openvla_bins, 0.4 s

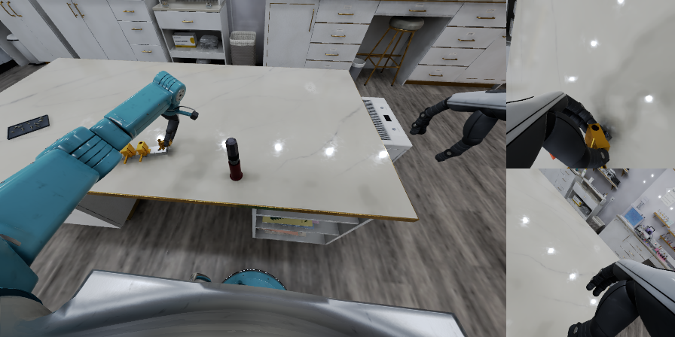R 374 -57 355, 0 57 82, -7 -82 57, 60, tips 15 9 125, 21 84 126, 4 84 125. L -328 -108 651, -38 86 33, 23 44 -87, 37, tips 15 -19 124, 21 -71 126, 4 -72 125. Base. Camera 533, 0 -57 -82

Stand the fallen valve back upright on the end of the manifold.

128 128 128 128 128 128 159 128 128 128 128 128 128 128 128 128 122 126 124 115 169 93 59 128 128 128 128 128 128 128 128 128 128 128 128
